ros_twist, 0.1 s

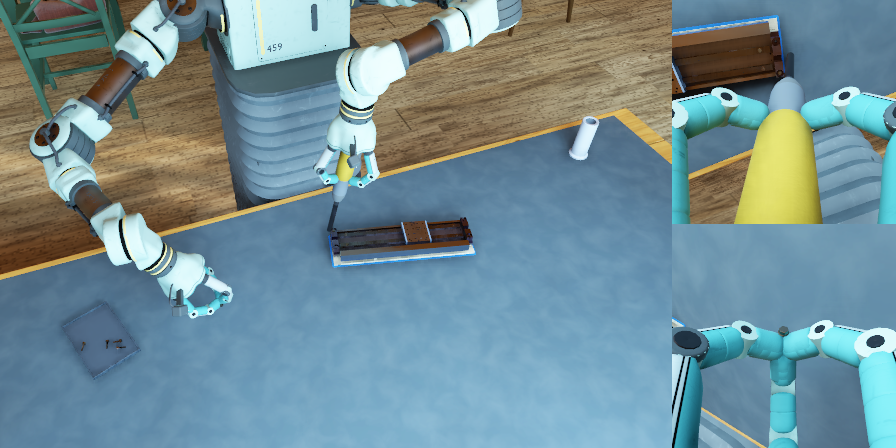R 522 -301 54, 16 54 -83, -58 -63 -52, 0, tips 0 -8 133, 6 3 133, -5 2 133. L 442 -17 213, 0 -15 -99, 16 -98 15, 25, tips 0 21 132, 17 -10 132, -17 -11 131. Base. Camera 1218 -331 986, -63 24 -73, 36 93 0

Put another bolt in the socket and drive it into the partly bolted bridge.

right_twist: {linear: {x: -0.001, y: 0.134, z: -0.005}, angular: {x: 0.05, y: -1.00, z: 1.24}}
right_gripper: {position: 0.007}
right_thumb: {thumb_x: 0.000, thumb_y: 0.000, thumb_z: 0.000}
right_index: {index_x: 0.000, index_y: 0.000, index_z: 0.000}
right_middle: {middle_x: 0.000, middle_y: 0.000, middle_z: 0.000}
left_twist: {linear: {x: 0.160, y: 0.020, z: -0.026}, angular: {x: -0.88, y: -0.02, z: -0.50}}
left_gripper: {position: 0.010}
left_thumb: {thumb_x: 0.000, thumb_y: 0.009, thumb_z: 0.000}
left_index: {index_x: 0.000, index_y: 0.000, index_z: 0.000}
left_middle: {middle_x: 0.000, middle_y: 0.000, middle_z: 0.000}
cmd_vel: {linear: {x: 0.000, y: 0.000}, angular: {z: 0.00}}
